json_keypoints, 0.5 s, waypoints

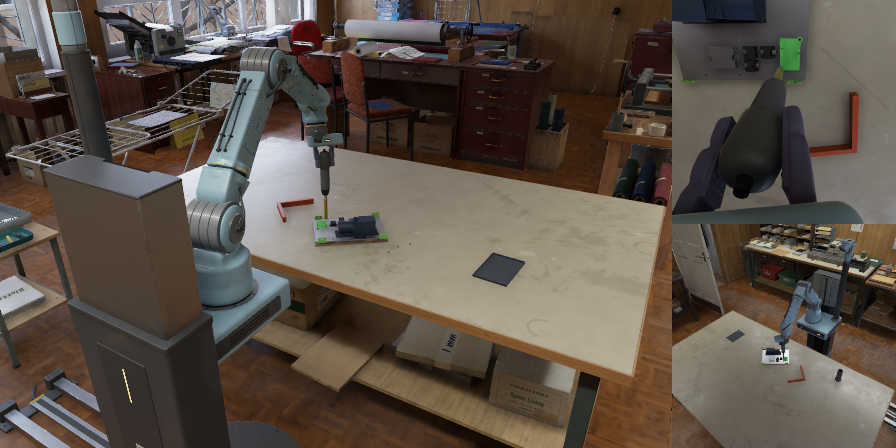R 597 77 979, -17 -19 -97, -76 65 1, 34. Base. Camera -697 -812 1543, 75 49 -44, 53 -85 -2
{"arm": {"points": [617.2, 99.2, 1095.3, 617.6, 59.2, 979.0, 576.1, 94.4, 979.5]}, "base": [0.0, 0.0, 0.000]}

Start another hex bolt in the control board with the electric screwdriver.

{"arm": {"points": [616.4, 101.3, 1094.9, 611.4, 66.0, 978.6, 581.1, 91.6, 978.9]}}
